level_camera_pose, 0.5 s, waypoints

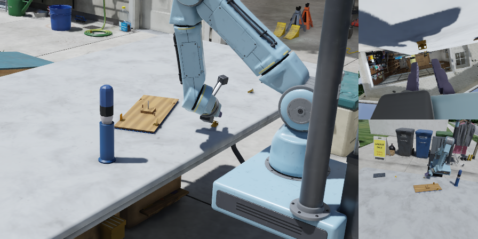R 143 630 1643, 38 53 76, -89 0 45, 26. Base. Camera 680, 1 37 93, 100 -4 0
R536658661538553576411500545026 B500500500

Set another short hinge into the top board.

R536661661539550577411500545026
